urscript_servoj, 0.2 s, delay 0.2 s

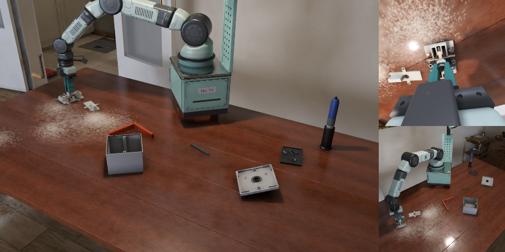R joints 25 69 1 66 -1 44 -52, 562 -284 56, 3 0 -100, 47 -88 1, 16. Camera 419 1519 820, -21 -85 -49, -97 24 1
servoj([0.4426, 1.1965, 0.0248, 1.1483, -0.0144, 0.7717, -0.9120])
rq_move(213)

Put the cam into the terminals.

servoj([0.4383, 1.2018, 0.0229, 1.1428, -0.0151, 0.7733, -0.9079])
rq_move(254)
